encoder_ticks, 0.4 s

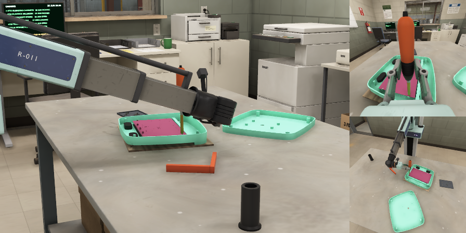R joints 3 70 135 135 86 -96 69, 718 190 157, -7 100 -1, 100 7 1, 30. Torso joints 675. Base. Camera 56 -1239 473, 40 89 -23, 91 -41 -1
2079,2847,135,135,3031,953,2838,30,675,0,0,2048

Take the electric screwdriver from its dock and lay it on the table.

2080,2847,134,134,3030,951,2845,0,675,0,0,2048
